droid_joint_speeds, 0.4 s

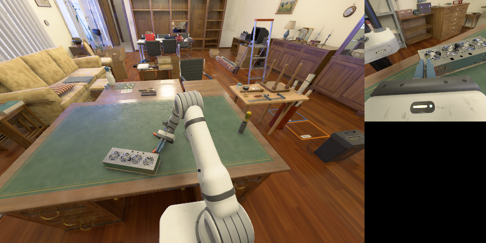R joints -12 54 92 41 99 23, 451 229 97, -81 50 -29, 52 85 1, 6. Torso joints 430. Base. Camera 7 140 709, 74 -9 -66, -12 -99 0

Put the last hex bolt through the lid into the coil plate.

[-0.02, -0.01, 0.04, 0.01, -0.03, -0.01, 0.96, 0.000, 0.000, 0.000, 0.000]
